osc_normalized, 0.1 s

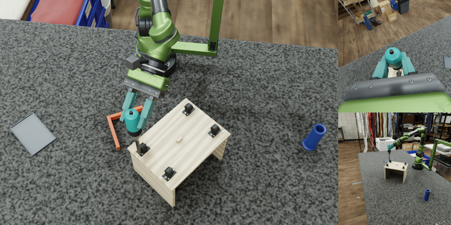R 461 37 351, 77 -25 -58, -32 -95 -1, 37. Camera 894 192 1108, -52 -8 -85, -13 99 -1

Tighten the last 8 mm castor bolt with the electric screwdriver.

[0.000, 0.002, 0.002, 0.004, 0.003, 0.000, 0.42]
